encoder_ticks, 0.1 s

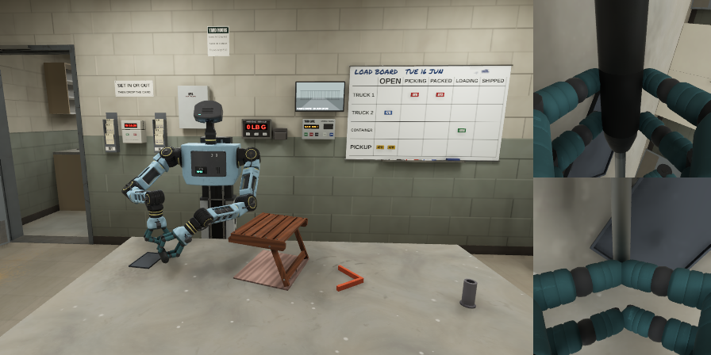R joints 43 34 -54 97 53 -98 107, 470 -162 58, 0 1 -100, 50 -87 -1, 0, tips 19 -5 109, 19 5 108, -19 6 110, -19 -6 107. L joints 31 0 -35 70 47 -48 142, 588 -91 72, 41 -70 -58, 29 -50 82, 21, tips 19 19 130, 19 -19 130, -19 -19 130, -19 19 130. Torso joints 690. Base. Camera 1825 425 625, -98 -6 -18, -6 100 0
2536,2435,1436,3149,2651,934,3271,0,19,-5,109,19,5,108,-19,6,110,-19,-6,107,2404,2049,1655,2840,2588,1498,3661,21,19,19,130,19,-19,130,-19,-19,130,-19,19,130,690,0,0,2048

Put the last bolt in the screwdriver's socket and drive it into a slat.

2534,2438,1437,3153,2652,933,3272,0,19,-6,109,19,6,108,-19,6,109,-19,-7,107,2403,2049,1655,2842,2589,1495,3662,6,19,-3,121,18,16,110,-20,17,109,-19,-16,109,691,0,0,2048
